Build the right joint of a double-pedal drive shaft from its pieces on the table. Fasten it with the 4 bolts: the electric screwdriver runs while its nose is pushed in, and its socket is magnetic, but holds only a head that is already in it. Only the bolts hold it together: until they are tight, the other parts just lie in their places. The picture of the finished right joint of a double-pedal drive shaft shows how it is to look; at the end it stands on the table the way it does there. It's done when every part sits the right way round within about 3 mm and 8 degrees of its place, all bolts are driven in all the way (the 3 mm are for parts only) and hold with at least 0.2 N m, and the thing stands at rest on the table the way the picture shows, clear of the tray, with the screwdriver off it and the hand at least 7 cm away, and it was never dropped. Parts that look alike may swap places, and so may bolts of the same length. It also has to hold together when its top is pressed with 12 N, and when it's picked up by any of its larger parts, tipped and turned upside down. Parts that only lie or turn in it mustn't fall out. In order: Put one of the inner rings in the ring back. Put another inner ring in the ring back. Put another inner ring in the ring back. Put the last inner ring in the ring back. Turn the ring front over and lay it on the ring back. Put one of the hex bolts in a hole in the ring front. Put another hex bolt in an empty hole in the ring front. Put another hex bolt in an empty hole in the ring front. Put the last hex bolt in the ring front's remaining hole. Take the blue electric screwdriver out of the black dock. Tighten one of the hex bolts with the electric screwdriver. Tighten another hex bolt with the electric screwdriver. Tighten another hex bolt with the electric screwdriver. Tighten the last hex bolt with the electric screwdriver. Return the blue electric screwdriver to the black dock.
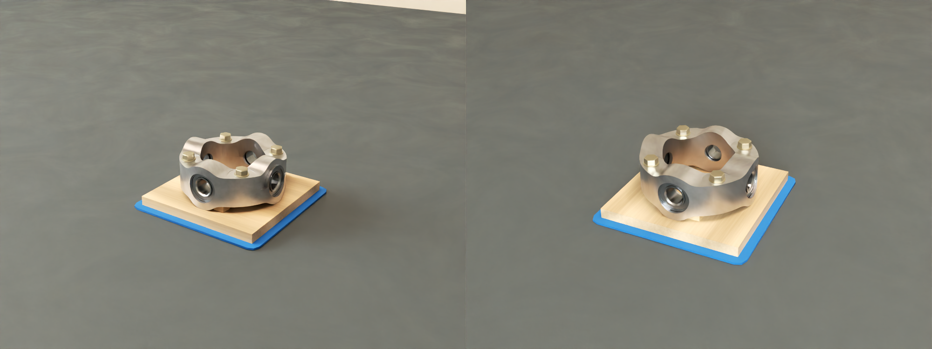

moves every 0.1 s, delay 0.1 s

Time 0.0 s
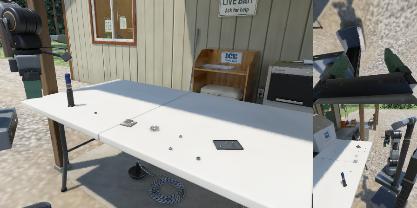C519 R412541403499600500546500411094e337468435

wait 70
R500500499 B500500495
R498500495500501500500 B500500484
R496500488500503500500 B500500470
R494500482500505500500 B500500457
R492500481500506500500 B500500447
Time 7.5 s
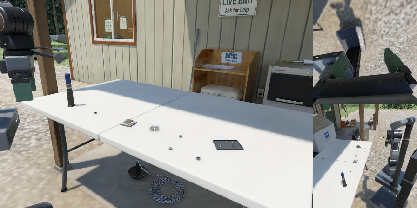C519 R407541391499600500536500407094e337468432

R491500482500506500500 B500500438
R491500484500505500500 B500500430
R492500487500504500500 B500500425
R492500490500503500500 B500500420
R494500493500502500500 B500500419
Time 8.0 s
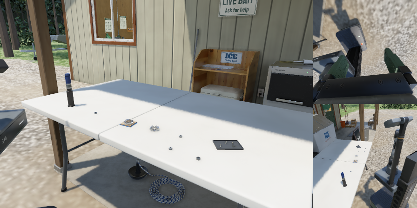C519 R388541362500600501504501400094e335468424

R496500495500502500500 B500500418
R498500497 B500500421
R501500501 B500500427
R504500504500498500500 B500500433
R508500505500497500500 B500500441
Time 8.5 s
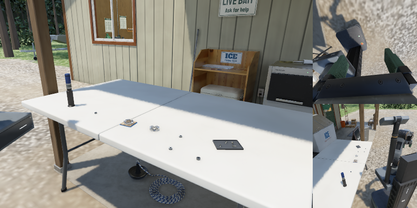C519 R366542344500600501477501403094e332468418

R511500506500497500500 B500500450
R513500507500496500500 B500500462
R516500509500495500500 B500500475
R518499510500494500500 B500500488
R519500510500494500500 B504500497
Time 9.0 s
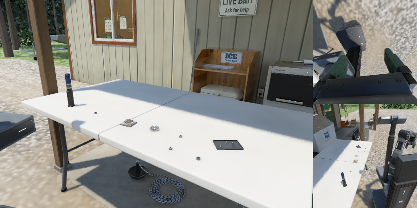C519 R360541340500600501471501404094e330468415

R516500509500495500500 B512500501
R512500507 B523500501
R507500504500499500500 B535500501
R503500501 B545500500
B553500500
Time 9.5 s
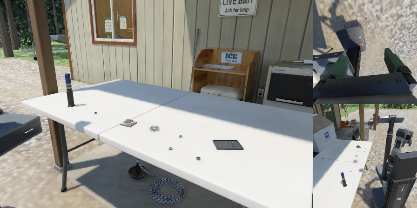C519 R375541340500600500476500403094e339468414

B560500500
B565500500
B568500500
B570500500
B569500500
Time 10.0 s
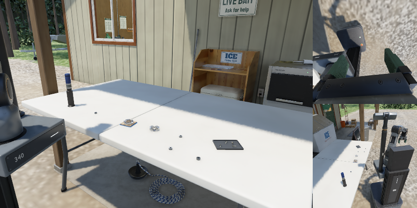C519 R411541331500600501476501403094e376468405

B567500500
R500500500 B563500500
B556500500
B547500500
B538500500
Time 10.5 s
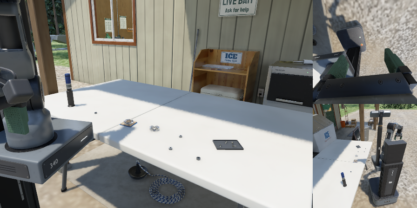C519 R438542325500600501476501403094e401468399

B527500500
B515500500
B505500502
R502500502500499500500 B500500511
R507500505500497500500 B499500524
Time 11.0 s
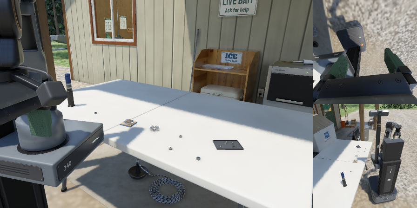C519 R448541322500600501476501403094e413468396

R514500509500495500500 B500500539
R518500513500494500500 B500500551
R518500514500494500500 B499500561
R515500513500495500500 B499500569
R512500512500496500500 B500500575
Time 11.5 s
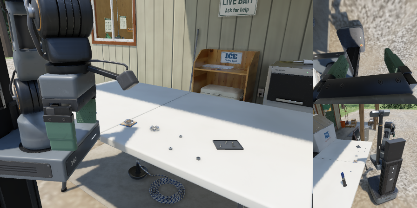C519 R469542339499600500502501400094e416468400

R509500510500496500500 B500500578
R506500507 B500500579
R502499504 B500500578
R500500501 B500500574
R499500497 B500500567
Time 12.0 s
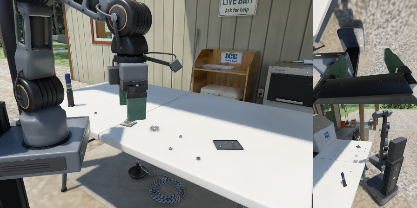C519 R489541368499600500533500406094e419468409

R496500493500502500500 B500500559
R495500489500503500500 B500500548
R495500485500504500500 B500500536
R494500482500505500500 B500500523
R493500480500506500500 B500500510
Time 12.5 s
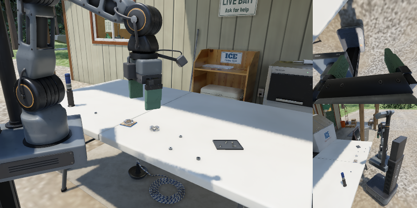C519 R494541381499600500546500411094e420468413

R493500479500506500500
R494500483500505500500
R496500489500503500500
R497500495
R499500498
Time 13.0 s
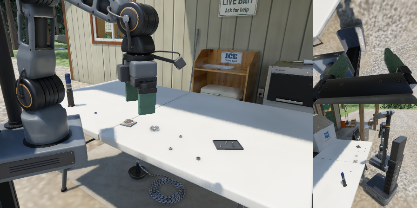C519 R491541374499600500539501408094e420468412

hold
hold
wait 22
R501499502500501500500
R503501505500504500500
R505505509500507500500
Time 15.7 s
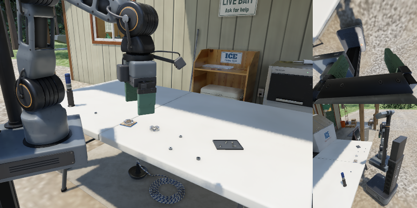C519 R492541374499600500537500407094e420468412

R510513517500512500476
R515522526500519500500
R519530533500523500500
R519533534500524500500
R519534534500525500500
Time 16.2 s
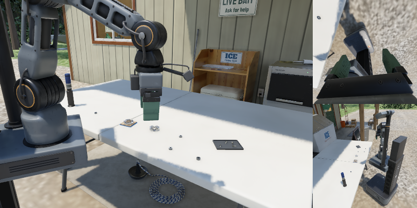C519 R498552386499600500509500400080e424469413

R518535534500525499500
R518535534501524499500
R517534533501524499500
R517534534500524500500
R517534533500524500500
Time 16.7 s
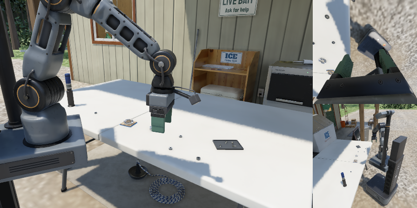C519 R508571405499600499462499408070e439474415

R517535533500524499500
R517537532500523499500
R516537532501523500500
R517537531501523500500
R516537530500522499500
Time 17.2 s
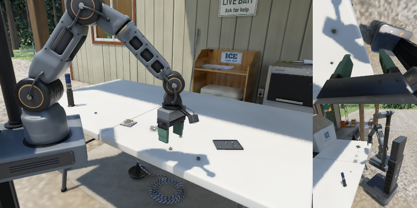C519 R516588420499600499430499429070e451481419

R515537529500521499500
R511531524500517499500
R508522516501512499500
R505513509501506499500
R503506504500503500500
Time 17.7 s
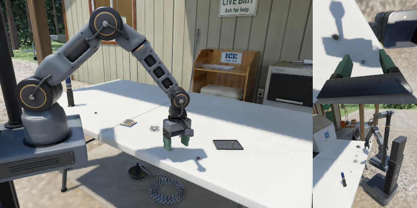C519 R522604433500600499412499453070e464493426

R501503502
hold
hold
hold
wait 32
R500498500
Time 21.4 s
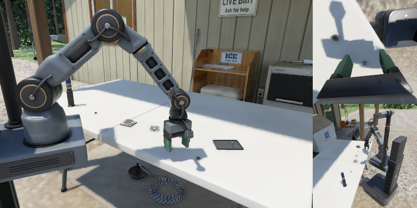C519 R522605433499600499411499454070e465494427

R501497500499500499500
R503497499493500497500
R504500499487500494500
R506508500482500491500
R507515501481500490460
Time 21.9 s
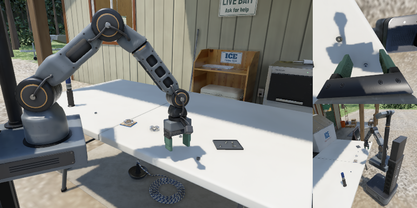C519 R524605433507598483411499454070e464494431

R506518502484499491460
R504516501489499493460
R502512500494500497500
R501507500
R500502501499500500465
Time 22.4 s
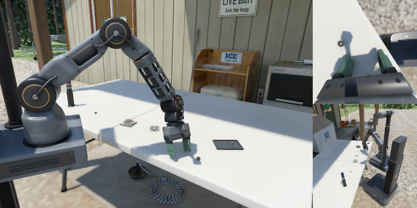C519 R526612433517593466411499454059e467499436

hold
R500500500
hold
hold
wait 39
R500500501501500500500
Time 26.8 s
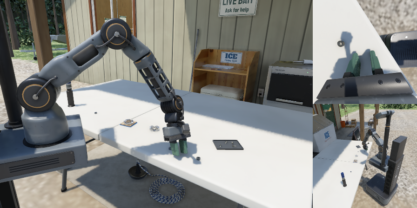C519 R526613433517592466411499454028e467499436

R499499503
R498498505503500501500
R496497507507500504500
R495497509512501506500
R494496511517500508500
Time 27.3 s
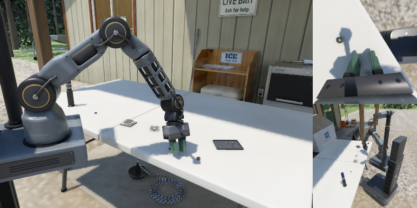C519 R525612436513595472411499454028e467498436

R494496512520500510500
R495496511522500512500
R496496510523500512500
R495497509524500512500
R495497508524500512500
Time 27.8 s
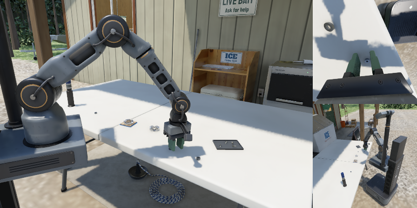C519 R522610441495599509411499454028e467497429

R496497508525500512500
R496497507525500512500
R496498507524500512500
R496499506524500512500
R496500506524500513500
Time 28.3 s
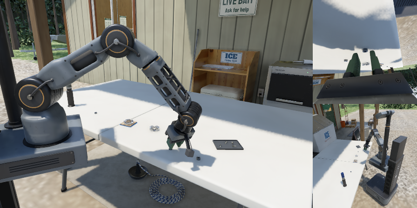C519 R520608446475584549411500454028e473504421

R496501506524500512500
R495502508523500512500
R495503508520500510500
R496505508515500508500
R496507508509500505500
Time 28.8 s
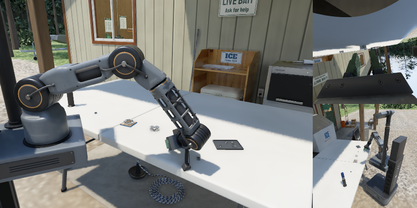C519 R517609450460550577411500454028e480522415

R497506506
R498504504501500500497
hold
hold
hold
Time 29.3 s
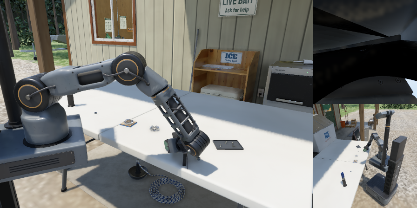C519 R516611451459547579411500454028e481524415

hold
R500500500500500500497
hold
R500500500500500500497
hold
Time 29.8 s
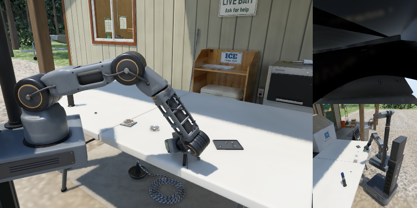C519 R516611451459547579411500454019e481524415

R500500500500500500497
hold
R500500500500500500497
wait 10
R500500500497500499500
R500500501494500497500
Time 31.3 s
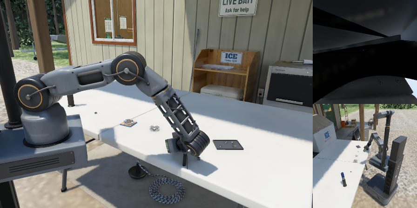C519 R516611451459547578411500454016e481524415

R499499501489500494500
R499499502484500492500
R499499503480500490500
R499500502480500490500
R499500502480500490500
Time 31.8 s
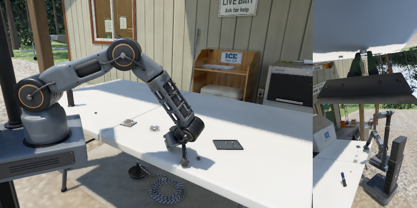C519 R516611452468573561411500454016e476511421

R499500502480500490500
R500501502479500489500
R499502501480500490500
R499503500480500490500
R499503500479500490500
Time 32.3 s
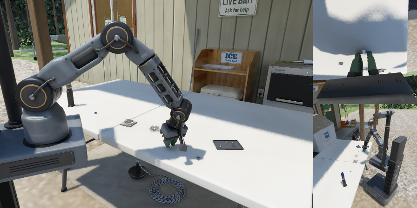C519 R515612453484594530411499454016e470500429

R500503501479500490500
R500503501480500490500
R500504500481500490500
R500503500481500490500
R500502500485500492500
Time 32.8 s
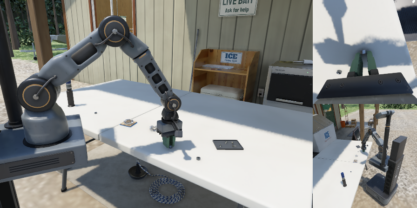C519 R516614453502600495411499454016e465497439

R500501500490500495500
R500502500495500497500
R500503500498500499500
R499502501
R499502501
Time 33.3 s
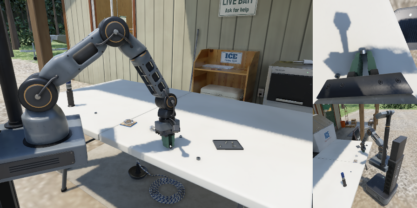C519 R516615453507599486411500454016e464498442

hold
R500501501501500501500
R500500502503500502500
R499500502503500502500
R500500502502500501500
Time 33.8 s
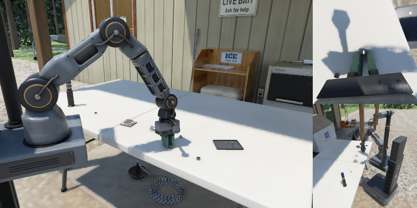C519 R515615454505599488411499454016e465498442

R500500501
hold
hold
hold
R500500500500500500513
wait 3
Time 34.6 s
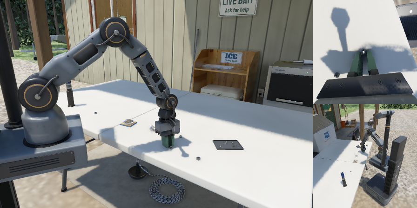C519 R515615454505599489411499454017e465498442

hold
hold
hold
R499500499500496500500
R499500498500491500500
R500499495499483499500
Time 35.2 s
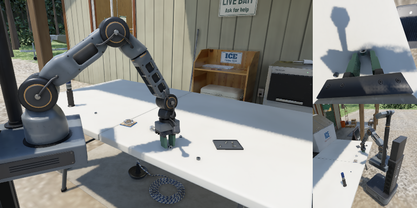C519 R515615454505599489414499449029e465498441

R500499494498475499500
R501499493498469498500
R502499494499466498500
R504498495499464498500
R505497496499464498500
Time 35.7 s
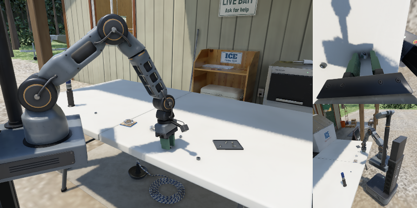C519 R516615451513599492448500415029e464496440

R506497497499465497500
R506497498499465497500
R506497500500464498500
R506497502500465498500
R506498503500468497500
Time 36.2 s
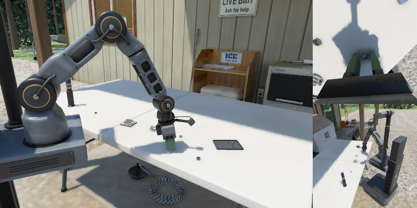C519 R519613450519598502509500400029e463494436

R504498504500472498500
R502499503500480499500
R501499502501487499500
hold
R500499501500498500500
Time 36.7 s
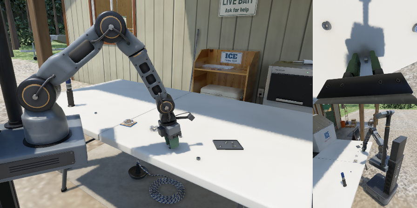C519 R520613452519598510546500411029e464494435

R500500500
hold
hold
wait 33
R499500499500500500497
hold
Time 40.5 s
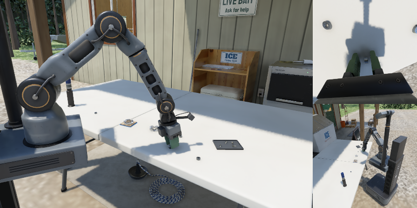C519 R520613452519598510546500411029e464494435

R499500499
hold
R500500500500500500497
hold
R500500500500500500497
